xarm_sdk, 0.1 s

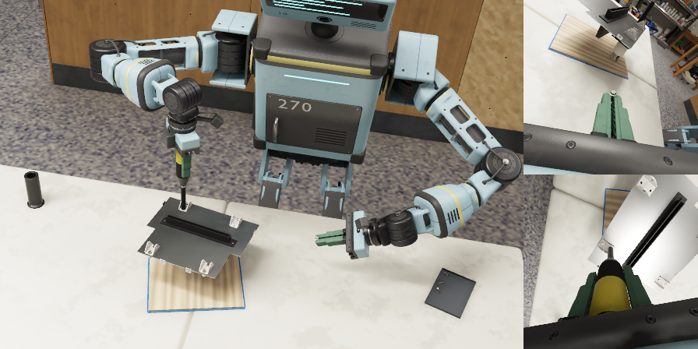R 398 -294 267, 0 0 -100, 82 57 0, 35. L 419 75 120, -3 -91 -42, -94 -11 31, 3. Base. Camera 1718 47 1291, -79 -9 -60, -16 98 7
right.set_servo_cartesian([398.1, -294.1, 267.1, 179.9, -0.2, 124.5])
right.set_gripper_position(272)
left.set_servo_cartesian([419.4, 74.7, 120.0, 143.5, -58.6, -51.1])
left.set_gripper_position(21)
base.move(0.0, 0.0, 0.0)

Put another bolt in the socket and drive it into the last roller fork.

right.set_servo_cartesian([398.1, -295.1, 262.1, 180.0, -0.2, 124.5])
right.set_gripper_position(195)
left.set_servo_cartesian([426.7, 29.2, 132.4, 141.5, -68.3, -51.3])
left.set_gripper_position(0)
base.move(0.0, -0.2, 0.0)
